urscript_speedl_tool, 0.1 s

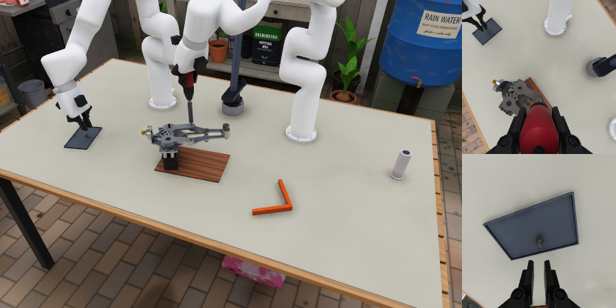R -578 806 1165, 23 97 -12, 45 0 89, 15. L -141 556 1074, -23 93 29, 78 0 62, 37. Camera 881, 0 64 77, 100 0 0

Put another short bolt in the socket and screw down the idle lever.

speedl(in_tool([0.000, 0.000, 0.000, 0.00, 0.00, 0.00]), a=5) # right
rq_move(212) # right
speedl(in_tool([-0.008, -0.003, 0.011, 0.00, 0.00, 0.00]), a=5) # left
rq_move(175) # left
